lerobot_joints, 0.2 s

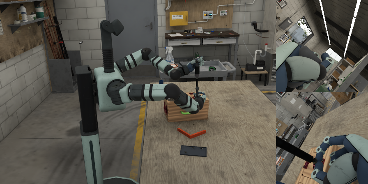R joints 103 37 37 84 -40 -13 29, 606 -67 240, -9 99 5, 95 11 -29, 0, tips 15 34 90, 21 43 91, 5 38 53, -8 36 47. L joints 115 4 58 86 -18 73 17, 638 -104 467, 63 -72 30, -68 -69 -24, 0, tips 33 -54 86, 17 -30 64, 5 -28 61, -7 -26 56. Torso joints 691. Base. Camera -135 -1635 892, 20 92 -34, 97 -23 -5
{"right_j1.pos": 103.0, "right_j2.pos": 36.7, "right_j3.pos": 36.9, "right_j4.pos": 83.6, "right_j5.pos": -39.9, "right_j6.pos": -13.4, "right_j7.pos": 28.6, "right_grip.pos": 0, "right_thumb_x.pos": 15.0, "right_thumb_y.pos": 33.6, "right_thumb_z.pos": 90.1, "right_index_x.pos": 21.1, "right_index_y.pos": 42.9, "right_index_z.pos": 90.7, "right_middle_x.pos": 5.4, "right_middle_y.pos": 37.6, "right_middle_z.pos": 52.8, "right_ring_x.pos": -8.2, "right_ring_y.pos": 35.9, "right_ring_z.pos": 47.1, "left_j1.pos": 115.0, "left_j2.pos": 3.5, "left_j3.pos": 57.9, "left_j4.pos": 85.7, "left_j5.pos": -18.1, "left_j6.pos": 73.0, "left_j7.pos": 17.5, "left_grip.pos": 0, "left_thumb_x.pos": 32.8, "left_thumb_y.pos": -53.6, "left_thumb_z.pos": 85.9, "left_index_x.pos": 16.6, "left_index_y.pos": -29.7, "left_index_z.pos": 64.3, "left_middle_x.pos": 4.8, "left_middle_y.pos": -27.6, "left_middle_z.pos": 61.1, "left_ring_x.pos": -7.5, "left_ring_y.pos": -25.7, "left_ring_z.pos": 55.6, "t1.pos": 691.5, "forward.pos": 0.0, "left.pos": 0.0, "turn_left.pos": 0.0}

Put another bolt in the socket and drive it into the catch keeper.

{"right_j1.pos": 103.3, "right_j2.pos": 36.7, "right_j3.pos": 36.9, "right_j4.pos": 83.7, "right_j5.pos": -39.8, "right_j6.pos": -13.5, "right_j7.pos": 28.8, "right_grip.pos": 0, "right_thumb_x.pos": 18.2, "right_thumb_y.pos": 41.4, "right_thumb_z.pos": 85.2, "right_index_x.pos": 17.0, "right_index_y.pos": 36.9, "right_index_z.pos": 86.3, "right_middle_x.pos": 5.4, "right_middle_y.pos": 37.5, "right_middle_z.pos": 53.4, "right_ring_x.pos": -8.2, "right_ring_y.pos": 35.5, "right_ring_z.pos": 47.5, "left_j1.pos": 115.1, "left_j2.pos": 3.6, "left_j3.pos": 57.8, "left_j4.pos": 85.8, "left_j5.pos": -18.0, "left_j6.pos": 73.0, "left_j7.pos": 17.4, "left_grip.pos": 0, "left_thumb_x.pos": 28.3, "left_thumb_y.pos": -63.5, "left_thumb_z.pos": 79.9, "left_index_x.pos": 16.7, "left_index_y.pos": -36.7, "left_index_z.pos": 42.9, "left_middle_x.pos": 4.9, "left_middle_y.pos": -38.1, "left_middle_z.pos": 44.9, "left_ring_x.pos": -6.5, "left_ring_y.pos": -36.6, "left_ring_z.pos": 41.6, "t1.pos": 691.6, "forward.pos": -0.1, "left.pos": 0.3, "turn_left.pos": 0.0}
